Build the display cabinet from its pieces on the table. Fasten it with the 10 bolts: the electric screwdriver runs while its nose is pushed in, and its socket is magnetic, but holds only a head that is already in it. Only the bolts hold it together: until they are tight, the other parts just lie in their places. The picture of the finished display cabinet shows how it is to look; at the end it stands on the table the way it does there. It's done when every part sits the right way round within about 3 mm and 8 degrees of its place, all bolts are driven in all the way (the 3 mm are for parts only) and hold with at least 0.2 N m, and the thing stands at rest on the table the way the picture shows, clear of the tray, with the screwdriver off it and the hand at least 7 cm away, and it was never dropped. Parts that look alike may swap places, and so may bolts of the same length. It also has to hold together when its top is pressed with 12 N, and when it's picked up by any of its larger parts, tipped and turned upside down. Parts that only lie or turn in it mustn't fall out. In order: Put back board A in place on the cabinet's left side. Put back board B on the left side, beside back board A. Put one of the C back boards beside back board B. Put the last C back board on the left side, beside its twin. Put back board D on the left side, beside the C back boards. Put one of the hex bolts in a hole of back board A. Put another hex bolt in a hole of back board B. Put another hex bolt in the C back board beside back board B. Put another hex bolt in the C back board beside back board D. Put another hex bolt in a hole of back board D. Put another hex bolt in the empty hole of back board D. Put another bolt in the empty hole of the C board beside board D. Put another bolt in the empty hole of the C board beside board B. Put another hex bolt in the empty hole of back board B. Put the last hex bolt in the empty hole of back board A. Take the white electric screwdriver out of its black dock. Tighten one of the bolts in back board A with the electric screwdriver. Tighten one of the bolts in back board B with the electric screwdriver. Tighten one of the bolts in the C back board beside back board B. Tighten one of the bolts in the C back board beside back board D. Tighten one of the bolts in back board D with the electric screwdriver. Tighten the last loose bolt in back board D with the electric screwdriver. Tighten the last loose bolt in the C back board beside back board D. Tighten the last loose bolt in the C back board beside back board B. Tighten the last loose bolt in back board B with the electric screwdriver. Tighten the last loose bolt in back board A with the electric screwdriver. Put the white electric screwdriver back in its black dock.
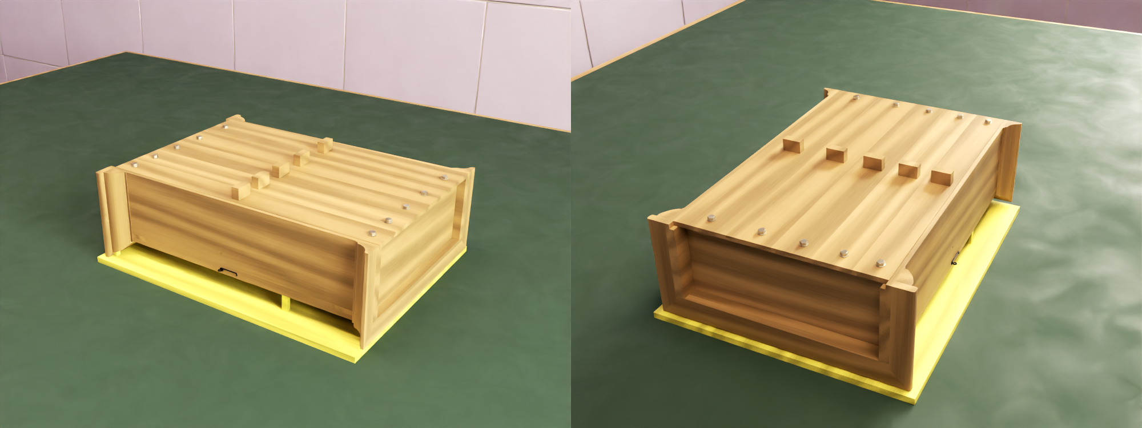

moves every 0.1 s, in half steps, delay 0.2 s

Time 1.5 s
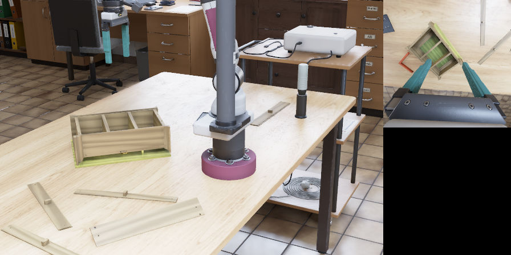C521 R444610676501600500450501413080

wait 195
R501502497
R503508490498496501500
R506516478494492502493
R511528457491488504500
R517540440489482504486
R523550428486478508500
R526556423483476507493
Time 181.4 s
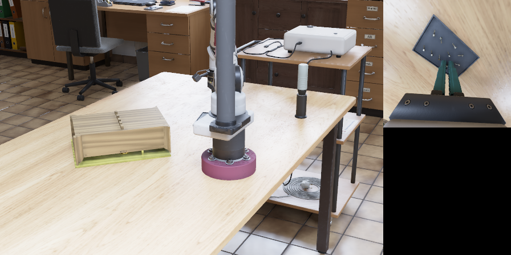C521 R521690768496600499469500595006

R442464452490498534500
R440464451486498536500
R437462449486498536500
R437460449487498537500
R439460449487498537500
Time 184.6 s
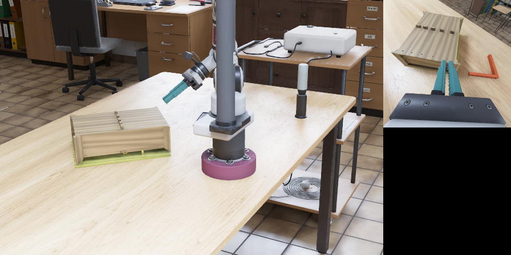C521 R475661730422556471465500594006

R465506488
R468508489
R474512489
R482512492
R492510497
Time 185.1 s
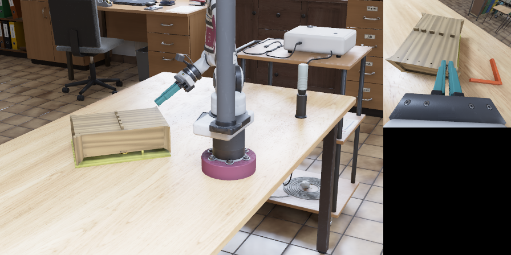C521 R467663727422556471465500594006

R497506499
R500504500
R500504500
R498502501
hold
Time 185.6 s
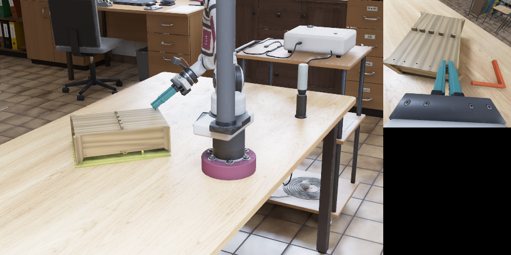C521 R465665725422556471465500594006

R497502499499500503500
R498502501498500505500
R498500501497500508500
R500500500497500510500
R500502500497500510500
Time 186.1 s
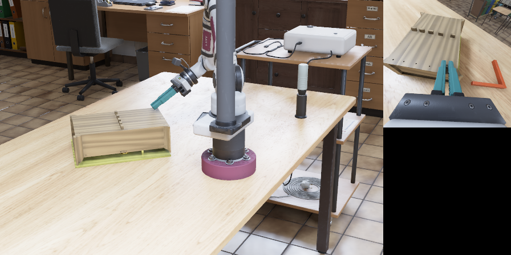C521 R465665726421554471465500594006

R500502500495500510500
R500500500495500510500
R500500500495500510500
R500502500497500510500
R500502500497500510500
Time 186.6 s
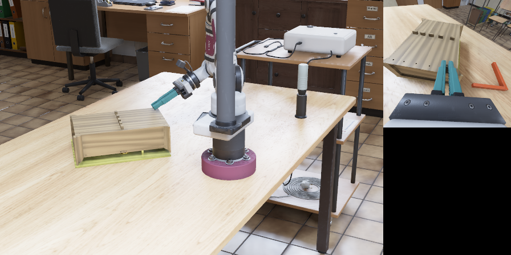C521 R465665726417546469465500594006

R500500500495500510500
R500500500495500510500
R500500500497500510500
R500500500497500510500
R500500500497500510500
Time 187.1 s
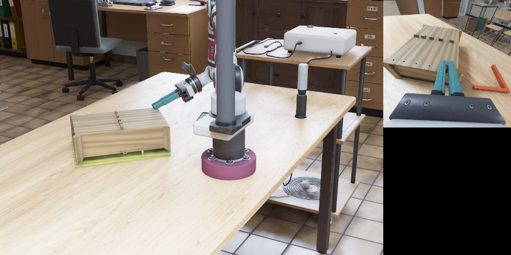C521 R465665726413537467465500594006

R500500500497500510500
R500502500497500508500
R500502500498500505500
hold
hold
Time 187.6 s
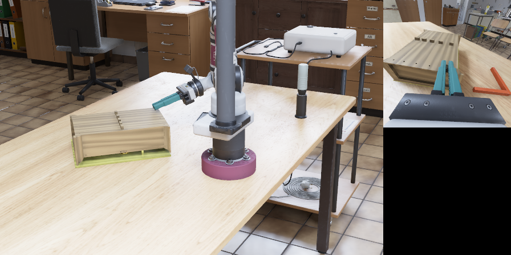C521 R466665726410528467465500594006

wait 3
R498500501500500500514
R498500501500500500507
hold
R500500500
hold
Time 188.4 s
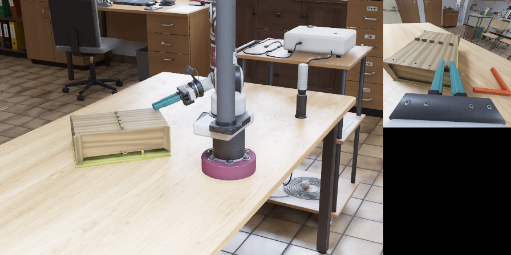C521 R466665726410528467465500594019

hold
hold
hold
hold
hold
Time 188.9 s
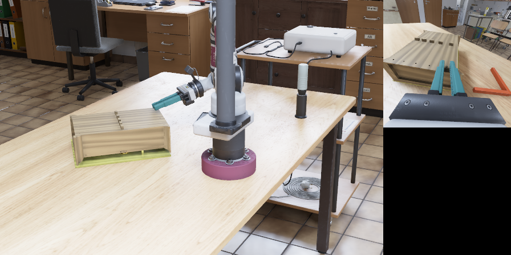C521 R466665726410528467465500594013

hold
hold
hold
hold
hold
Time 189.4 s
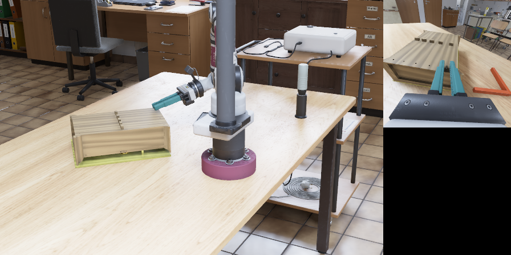C521 R466665726410528467465500594013

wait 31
R500496500
R499488503
R500480511500506496500
R502474523503512490500
R506478536503520486500
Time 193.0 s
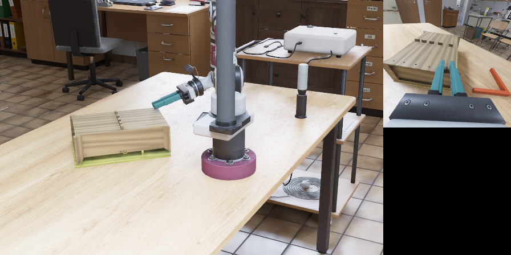C521 R466664727410528467466500594013

R506486547503526481500
R508496553505528479500
R510504558504530477504
R513512559502530478500
R515516559501532476500
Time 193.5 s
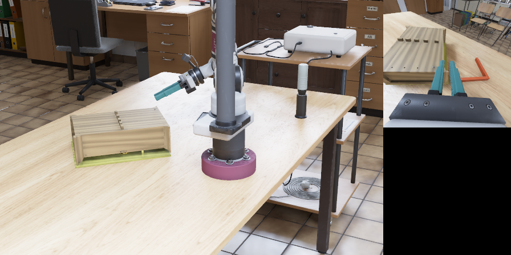C521 R467660738411543487485500599013

R518518557501532474500
R522520556499532475500
R526522554497532475500
R529522551497532475500
R530520548497532475503
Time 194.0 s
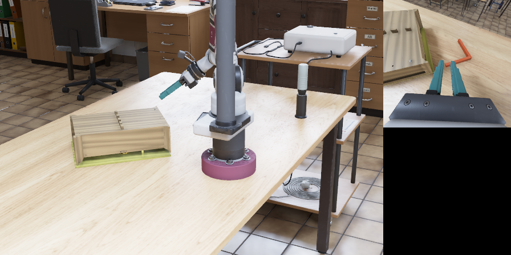C521 R472665753422562510513501599017

R532518548495532476500
R535520544491532478500
R539522538490530476496
R542524535490530476500
R543522533489530478497
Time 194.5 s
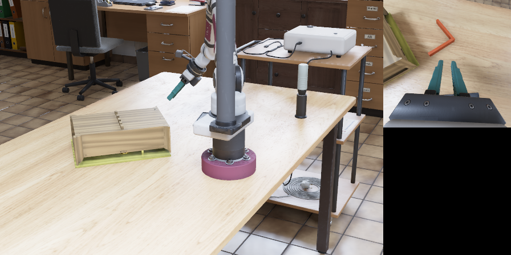C521 R481670766442577525541501591020

R543520528487530479500
R542520524486530480500
R542520520486530482500
R543520517486530482500
R547520516485530482500
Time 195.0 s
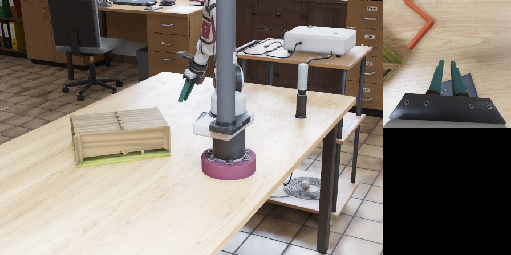C521 R493676774467590528566501575017

R549520515483530483500
R550522513481530484500
R551522510481530484500
R553522505479530485500
R554522500478530487500
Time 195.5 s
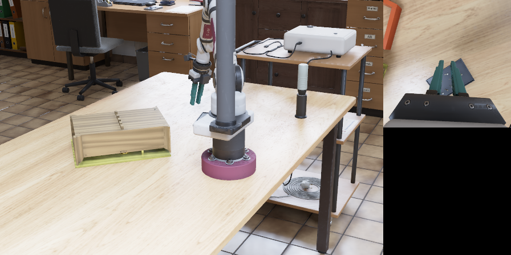C521 R505681777484597520582501557017

R551522499479530489500
R548522501481528490500
R539516500486522492500
R525510499490514495500
R513506499494508496500
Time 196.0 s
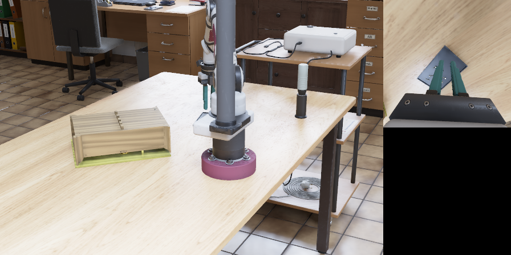C521 R519686777497600504595501533017

hold
R500500500500500500500
hold
hold
hold
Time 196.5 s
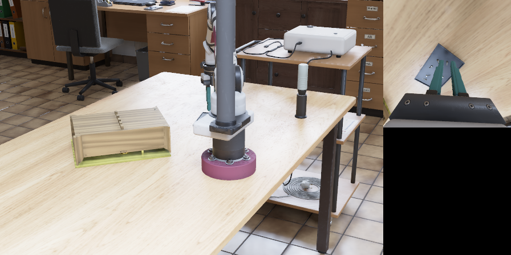C521 R521687777499600500596500528017

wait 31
R500502500500500500496
R501508502
R501514502
R501520502
R500524500500498500500
R500520500
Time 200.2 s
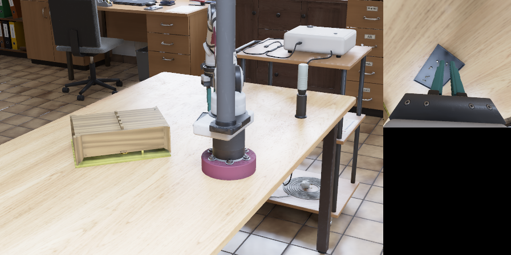C521 R521689777499600500596500528013

R502512499
R502508499
hold
hold
R500502500500500500487
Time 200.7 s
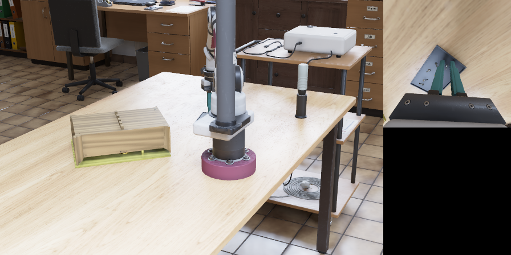C521 R521693777499600500596501529013

hold
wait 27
R500500500
R497496499
R496488500502498499500
R487478501504492500500
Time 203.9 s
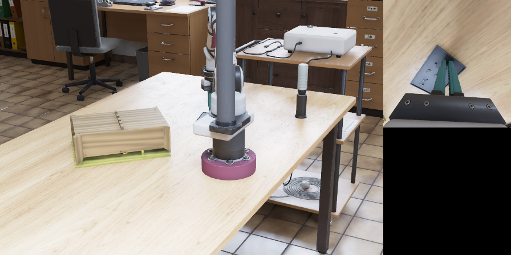C521 R521693777499600500596500529006

R476470499508486503500
R463470498511478506500
R454472497516472507500
R450476494516468509500
R450478492516466509500
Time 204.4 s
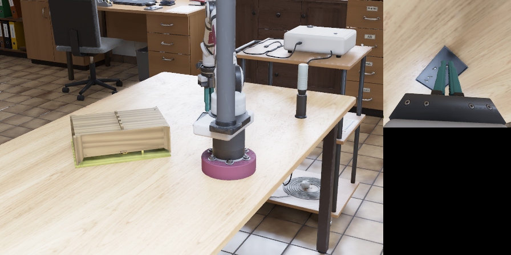C521 R516688777497600506592500538006

R449480490515466511500
R450480487516468513500
R450482483514468514500
R453482478514468514500
R452480476512466515500
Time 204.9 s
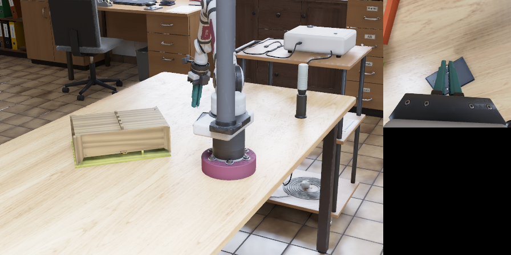C521 R502682775485597519577499564006

R453480473512466515500
R455480468511466517500
R456480466509466518500
R458480465507466519500
R461480462507466519500
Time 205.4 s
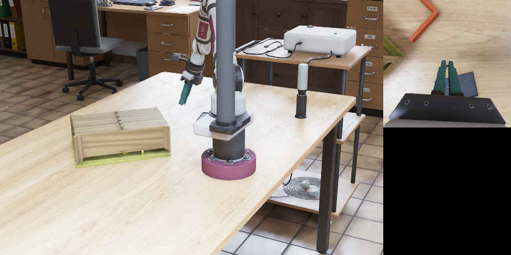C521 R490677768466591523554498584006

R466480457508466520500
R468480452506466521500
R471480447504466520500
R474480446502466521500
R477480442500466522500
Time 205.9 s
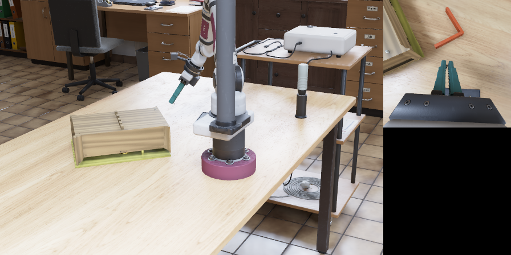C521 R479671756444581515523498597006

R479480442500466522500
R481478441500466522500
R487480439497464520500
R490482435495464521500
R494484436495466521500
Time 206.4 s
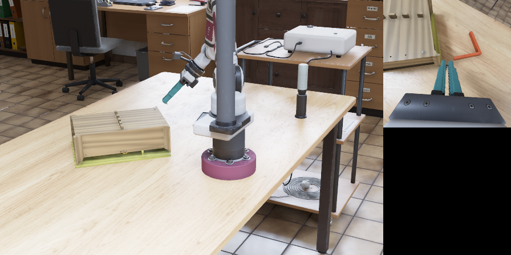C521 R474666742430571499497498600006

R498486441495470519500
R500490451493472516500
R499494464495480510500
R500498478497488508500
R500498489
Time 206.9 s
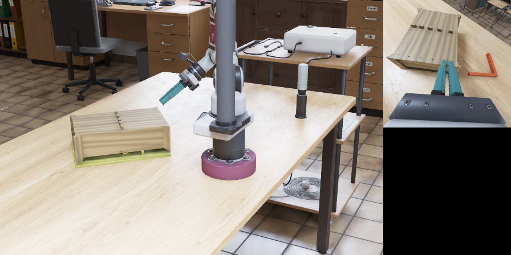C521 R472662726422557474467498594006

R501500497498498501500
R500500500
hold
hold
hold
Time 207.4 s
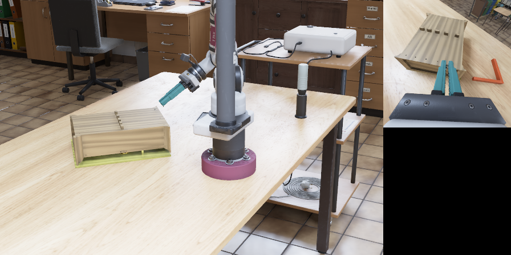C521 R472661724422555471464498593006

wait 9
R499500496
R492500484
R485502472
R483504468
R486508469
R489512472500498500500
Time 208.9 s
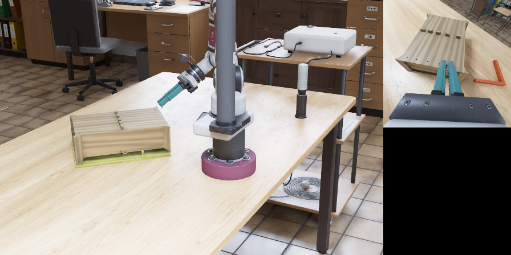C521 R470661721422556471464498593006

R494514479
R496512491
R499508496
R499506498
R498504501
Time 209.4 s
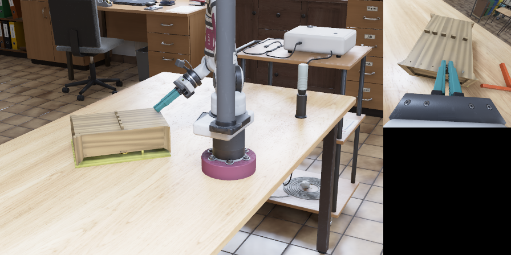C521 R468664714422555470463498593006

hold
R498502501
R497502499501500502500
R498500501500500504500
R500500500497500508500
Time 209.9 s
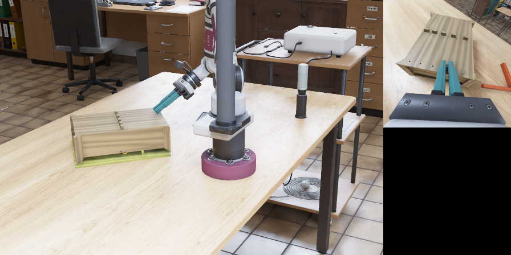C521 R468665714422556470463498593006

R500500500497500510500
R500500500497502510500
R500500500495502510500
R500500500495500510500
R500500500497500510500
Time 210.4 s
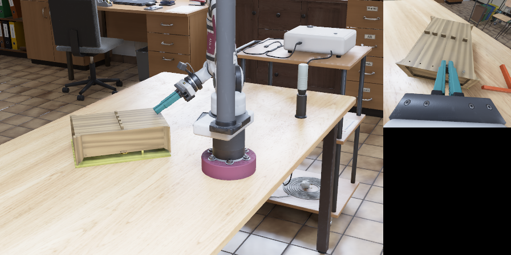C521 R468665714419550470464497593006

R500500500497500510500
R502502499497500510500
R502502499495500510500
R500500500495500510500
R500500500497498510500
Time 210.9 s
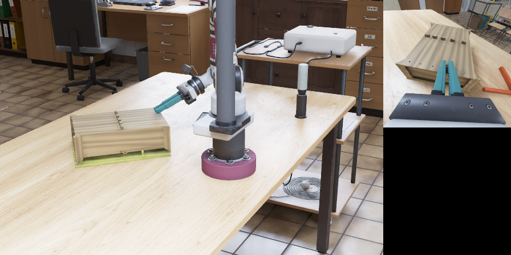C521 R468665715414541468464497593006

R502500499497500508500
R502500499497500508500
R500500500497500510500
R501500502497500510500
R501502502497500508500
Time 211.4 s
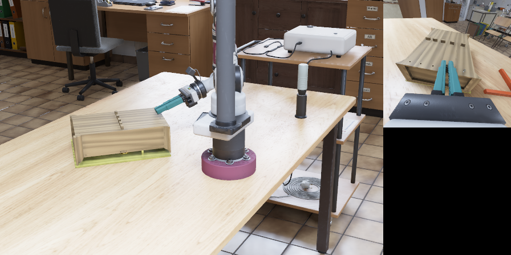C521 R469665715411532467464497593006

hold
R500500500
hold
hold
hold
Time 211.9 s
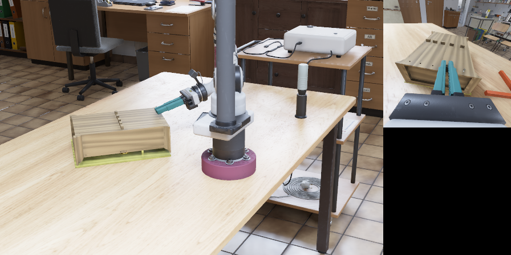C521 R469665715410527466464497593006

R500500500500500500514
R500500500500500500507
hold
hold
hold
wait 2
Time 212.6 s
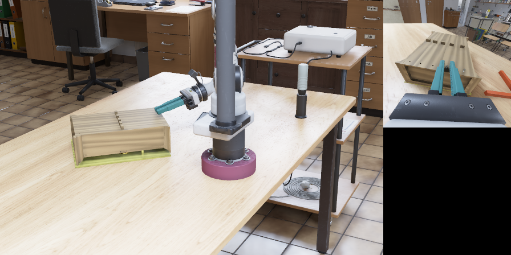C521 R469665715410527466464497593013

hold
hold
hold
hold
hold
